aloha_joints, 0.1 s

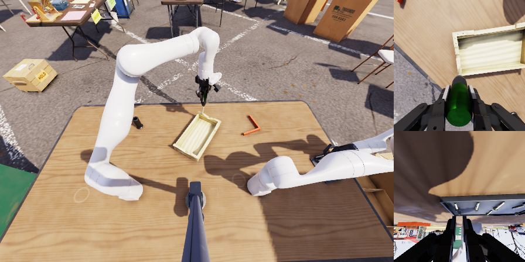R joints -86 77 -27 47 12 108 159, 198 -750 795, -4 76 -64, -100 -6 0, 12. L joints 25 52 -41 49 31 87 75, 534 -67 985, -1 0 -100, -76 64 0, 33. Camera -90 -2 1573, 54 -2 -84, -3 -100 0
[0.445, 0.912, -0.711, 0.857, 0.536, 1.520, 1.310, 0.38, -1.501, 1.350, -0.478, 0.812, 0.214, 1.886, 2.774, 0.14]

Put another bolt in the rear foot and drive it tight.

[0.443, 0.912, -0.711, 0.863, 0.537, 1.514, 1.308, 0.00, -1.505, 1.353, -0.477, 0.814, 0.212, 1.879, 2.771, 0.14]
